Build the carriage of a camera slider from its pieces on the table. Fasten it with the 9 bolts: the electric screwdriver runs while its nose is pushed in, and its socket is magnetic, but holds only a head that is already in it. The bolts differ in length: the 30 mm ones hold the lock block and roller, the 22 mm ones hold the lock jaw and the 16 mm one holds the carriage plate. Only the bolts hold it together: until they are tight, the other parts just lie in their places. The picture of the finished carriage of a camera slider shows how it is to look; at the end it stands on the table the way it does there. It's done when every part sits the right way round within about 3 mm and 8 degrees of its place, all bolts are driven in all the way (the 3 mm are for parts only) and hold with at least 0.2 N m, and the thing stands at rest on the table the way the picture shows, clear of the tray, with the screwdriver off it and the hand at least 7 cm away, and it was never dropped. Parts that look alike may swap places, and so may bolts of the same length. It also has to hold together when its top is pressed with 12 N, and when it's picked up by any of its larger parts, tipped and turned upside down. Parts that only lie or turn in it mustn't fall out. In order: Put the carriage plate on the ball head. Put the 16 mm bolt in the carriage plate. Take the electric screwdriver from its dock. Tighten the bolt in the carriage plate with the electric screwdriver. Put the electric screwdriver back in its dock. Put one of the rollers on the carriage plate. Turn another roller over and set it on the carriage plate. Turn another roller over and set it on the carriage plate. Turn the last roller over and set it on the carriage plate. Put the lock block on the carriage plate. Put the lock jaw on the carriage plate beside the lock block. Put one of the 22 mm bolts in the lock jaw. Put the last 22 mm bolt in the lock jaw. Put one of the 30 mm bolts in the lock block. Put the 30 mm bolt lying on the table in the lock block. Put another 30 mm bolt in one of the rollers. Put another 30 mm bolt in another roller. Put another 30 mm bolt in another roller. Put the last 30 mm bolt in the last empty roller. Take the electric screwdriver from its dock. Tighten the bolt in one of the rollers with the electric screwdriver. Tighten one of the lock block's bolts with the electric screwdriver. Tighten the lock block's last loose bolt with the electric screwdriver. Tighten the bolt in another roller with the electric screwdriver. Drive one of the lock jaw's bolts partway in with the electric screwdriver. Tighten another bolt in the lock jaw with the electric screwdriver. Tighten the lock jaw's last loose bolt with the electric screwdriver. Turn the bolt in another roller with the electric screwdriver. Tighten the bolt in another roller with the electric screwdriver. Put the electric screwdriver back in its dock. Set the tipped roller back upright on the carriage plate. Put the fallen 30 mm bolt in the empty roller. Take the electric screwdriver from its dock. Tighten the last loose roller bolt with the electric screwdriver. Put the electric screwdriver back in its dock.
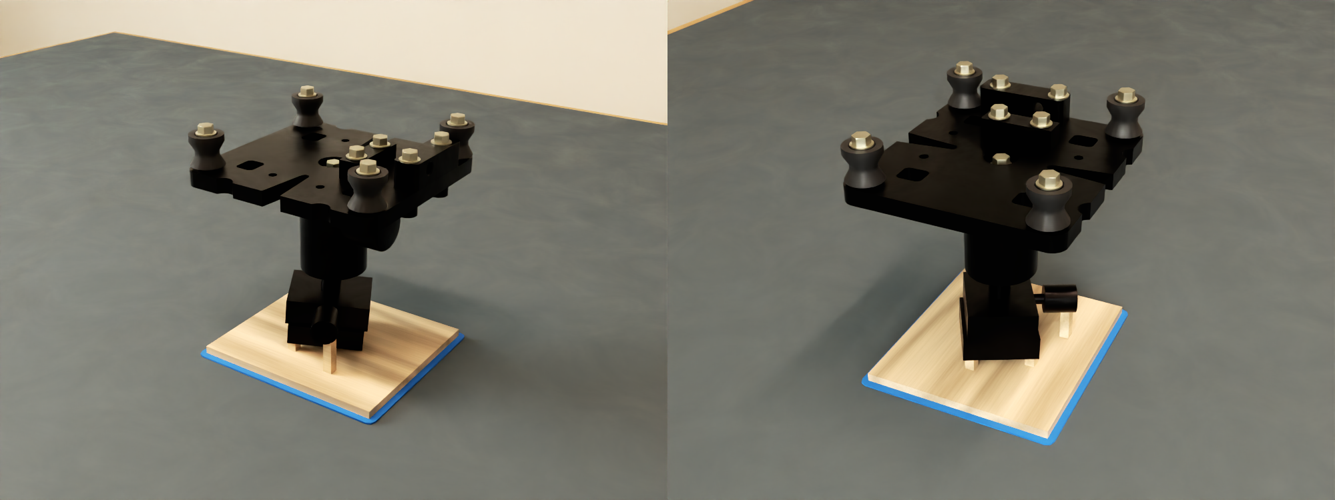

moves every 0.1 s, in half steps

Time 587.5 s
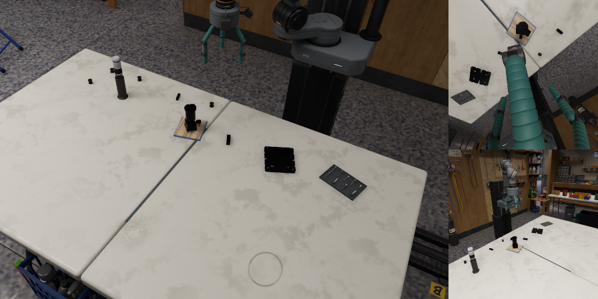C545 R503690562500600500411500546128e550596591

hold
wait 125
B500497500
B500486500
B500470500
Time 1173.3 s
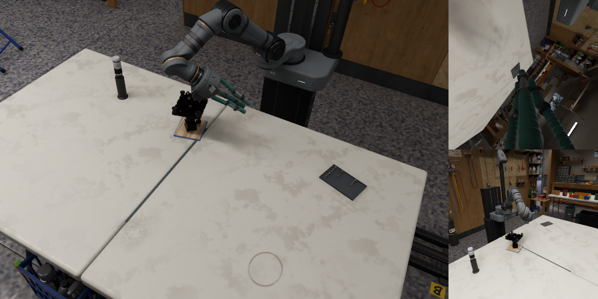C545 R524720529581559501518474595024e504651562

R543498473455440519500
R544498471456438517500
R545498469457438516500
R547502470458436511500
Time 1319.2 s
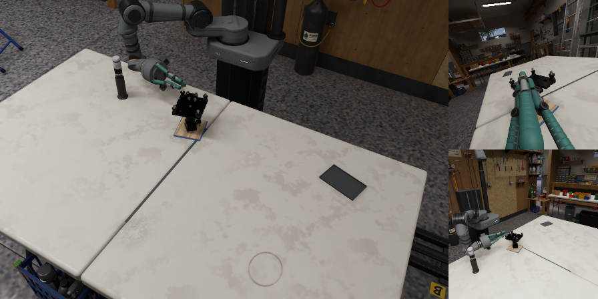C545 R462729572571487430434453442015e410680624

hold
hold
hold
hold
hold
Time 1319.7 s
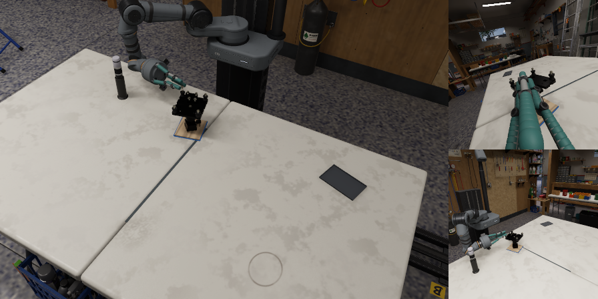C545 R462729572571487430434453442015e410680624

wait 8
R500502500
R500504500
R500508500
R500510500
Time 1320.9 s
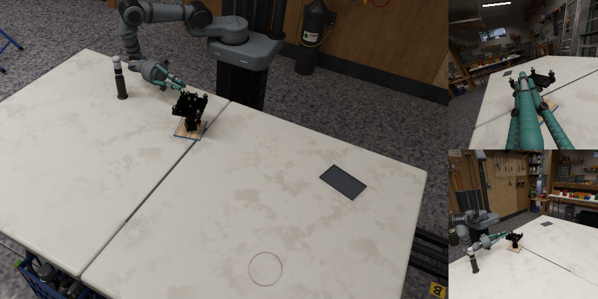C545 R462730572571486431434453442015e410681624

R501510498
R501508498
R501510498
R500510500
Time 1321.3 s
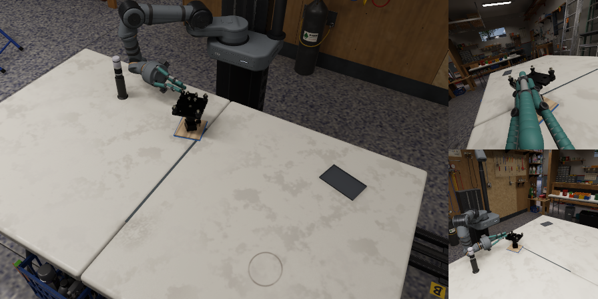C545 R462732572571486431434453442015e410683624

hold
hold
hold
hold
hold
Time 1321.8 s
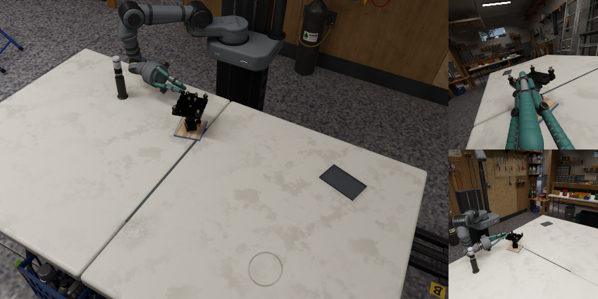C545 R462732572571487430434453442015e410684624

R500500500500500500514
R500498500500500500512
R498496499
hold
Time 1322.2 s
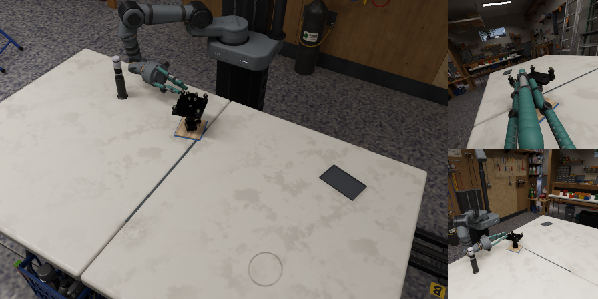C545 R462732572571487430434453442027e410683624

hold
hold
hold
hold
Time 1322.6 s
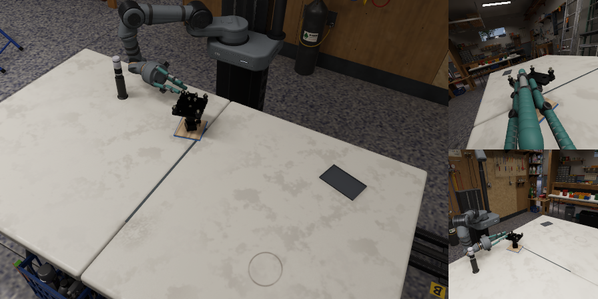C545 R462732572571487430434453442027e410683624

hold
hold
hold
hold
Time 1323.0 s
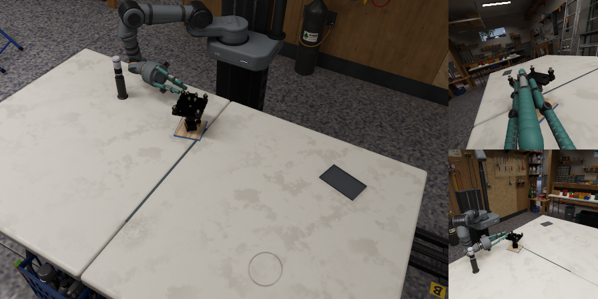C545 R462732572571487430434453442027e410683624

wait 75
R499500502
R491494511
R481488519500500500505
R475476522501500506500
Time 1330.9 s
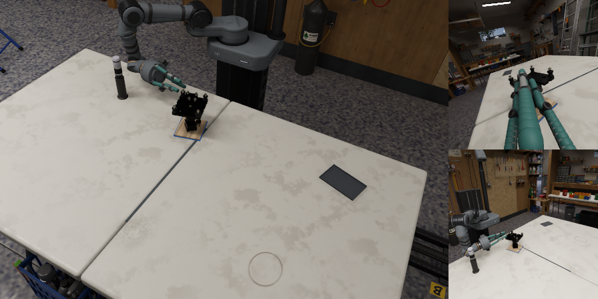C545 R460731574571487430434453442028e409682626

R471466520503498514500
R463460522508496524500
R455458523511494535505
R445454524513494543500
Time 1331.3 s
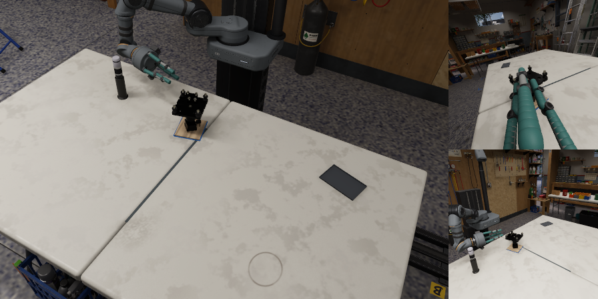C545 R452723579573504432444445438037e413664635

R440452524515492547504
R440452524516492550500
R442456525516492550503
R441460527517492548500
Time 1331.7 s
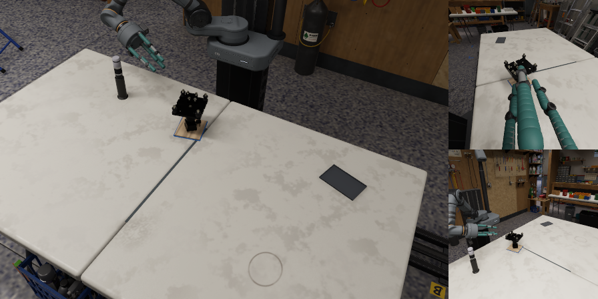C545 R438713584568539438470438428046e428643642

R440466528517488548500
R436476526518486547503
R434484527519484545505
R434494527519482545500
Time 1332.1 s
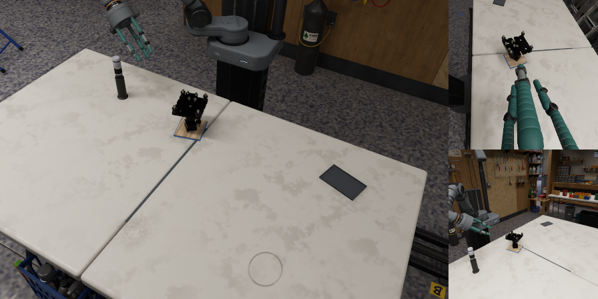C545 R424707591554569452499443418050e437636643

R435504528522480544500
R436512526524478544500
R436518526526476542503
R435522528526476542500
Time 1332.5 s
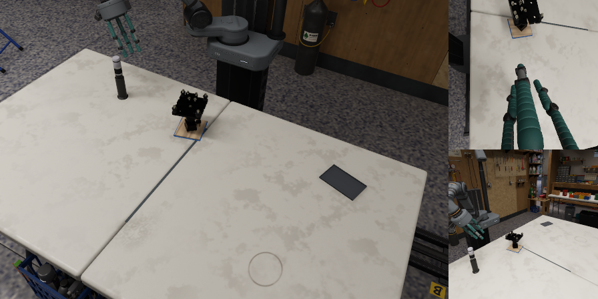C545 R410708597534590472528463412054e439635638

R434524529527476540500e509500482
R438520527526478538500
R445518524521480534500
R457516516516484527500
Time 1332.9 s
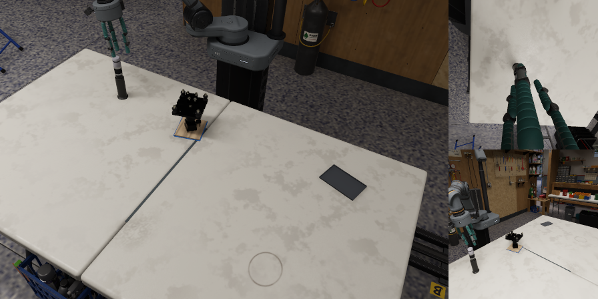C545 R397712603510599493549489413053e442634635

R471516512513488520500
R486522508509494513500
R496526502
R502516501
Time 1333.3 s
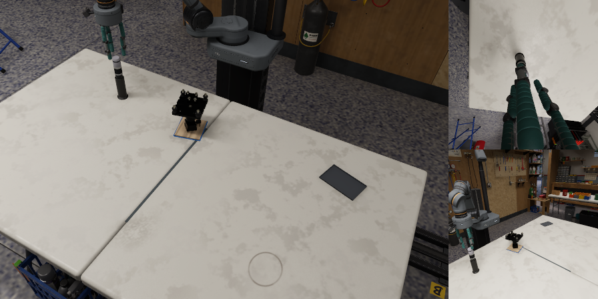C545 R393716605500600499554500416053e443634633

R502506501
hold
hold
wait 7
R500504500
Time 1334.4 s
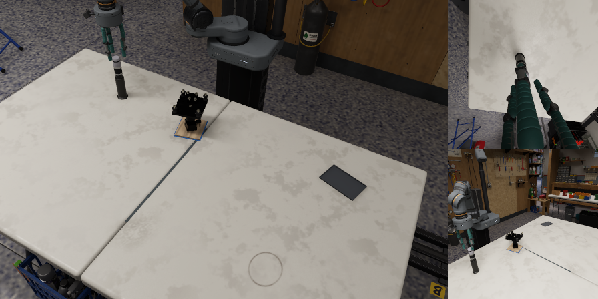C545 R393717605500600499554499416053e443634633

R498518499
R498532499
R500540500
R502540501
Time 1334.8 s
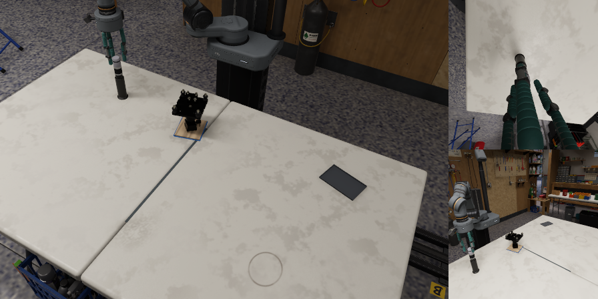C545 R393723605500600499554499416053e442634633

R501540503502500501500
R500538500
R498532499
R498522499
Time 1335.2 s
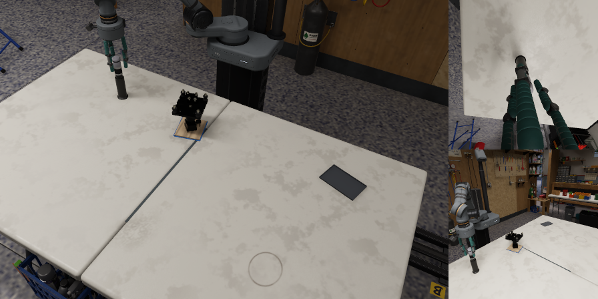C545 R393731605500600500554500416053e440636631

hold
R500502500
hold
R500500500500500500460
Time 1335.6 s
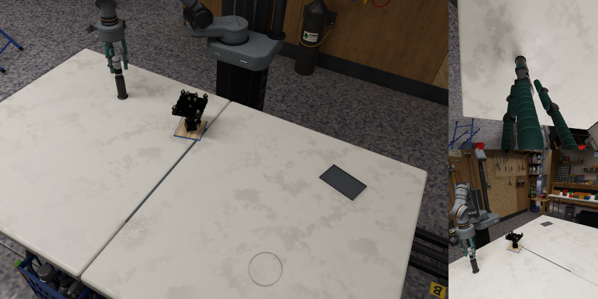C545 R393732605500600500554500416053e440636631

R500500500500500500460
R500500500500500500460
R500500500500500500460
R500500500500500500465
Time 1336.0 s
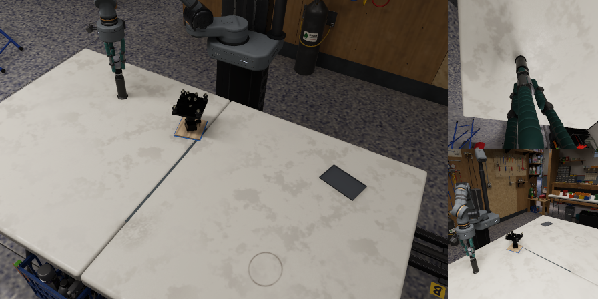C545 R392732605500600500554500416033e440636631

hold
hold
hold
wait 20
R500488500
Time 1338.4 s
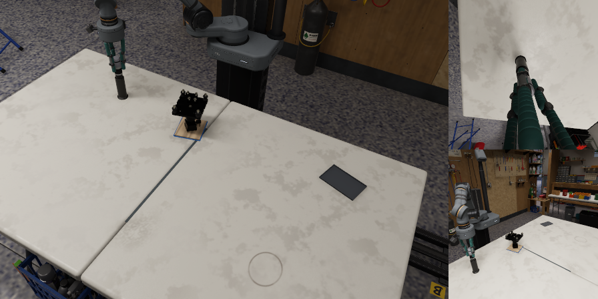C545 R393732605500600500554500416033e440636631

R500470500
R500454500
R500446500
R500444500
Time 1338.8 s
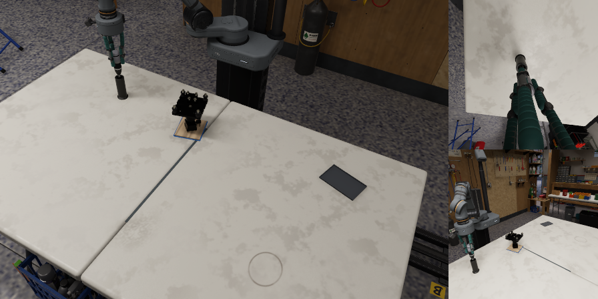C545 R393724605500600500554500416033e442634632

R500444500
R500446500
R500448500
R500448500
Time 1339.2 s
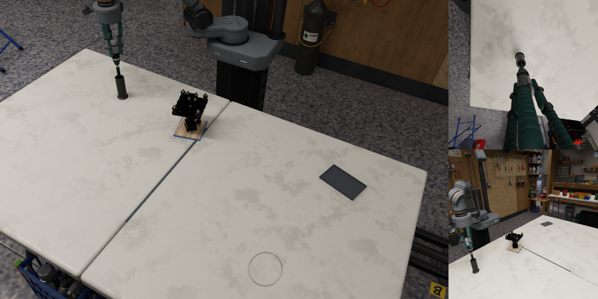C545 R393712605500600500554500416033e444633633

R502448501
R507448497500498500500
R517452492500494500500
R541458481500488500500
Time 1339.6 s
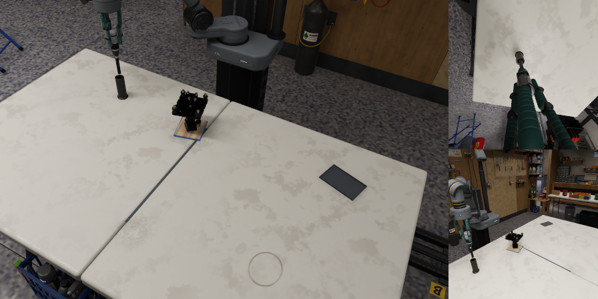C545 R394701604500600500555500417033e446632632

R567466469500482500500e542482501
R583470462501478498500
R586470462501478498500
R582472460501476498500
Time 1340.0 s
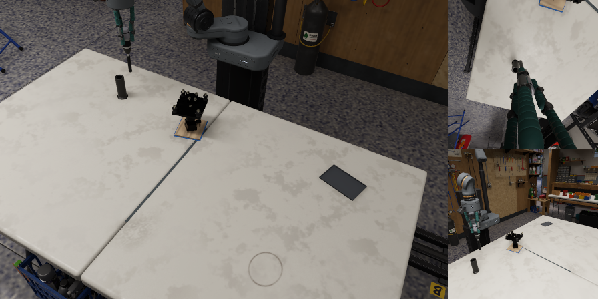C545 R410694597499600500567501426033e456628632

R583476458501476498500
R586478457499476497500
R586480457499476497500
R586484457501476498500
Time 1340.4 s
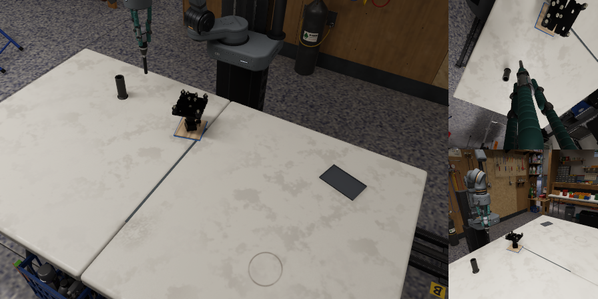C545 R428690588500600500579500439033e467626631

R587488456501476498500e532496494
R589492457500476500500
R588494458498476499500
R588496458499476497500
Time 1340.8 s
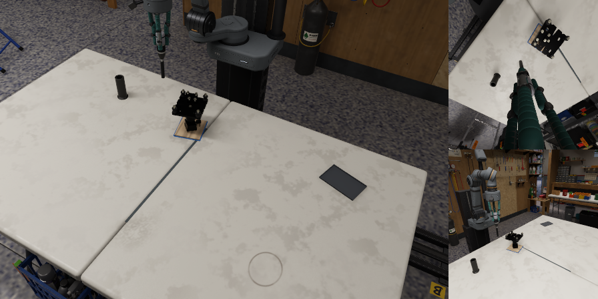C545 R447688578499600500589501454033e474625629

R589498457499476497500
R575504464499480497500
R553512476501484498500
R527522487
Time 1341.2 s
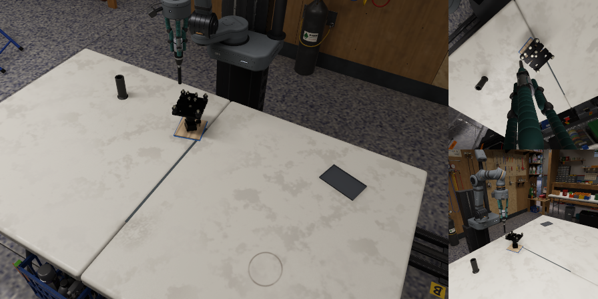C545 R463689571500600501595500469033e479624626

R510528495498498499500
R502520501
hold
R499500502
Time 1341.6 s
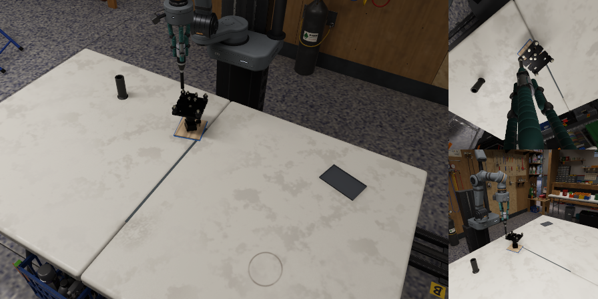C545 R464693570500600500595500470033e480624626

hold
hold
R500498500
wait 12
R503498499
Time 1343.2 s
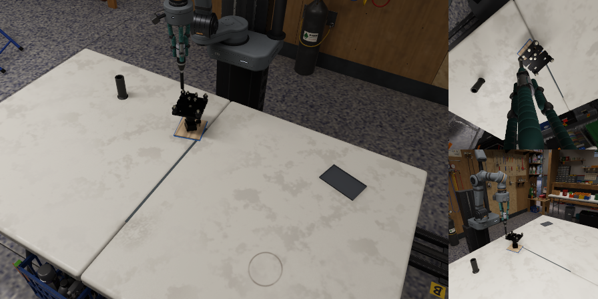C545 R464694570500600500595500469033e479624626

R506500499
R506502499
R503504499
R502504501
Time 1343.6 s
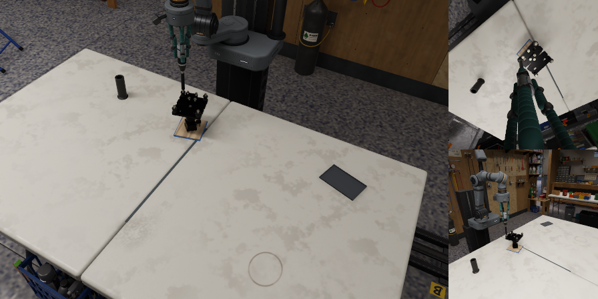C545 R465694570500600500595500469033e480624626

R499506502
R499508502
R500508500
hold
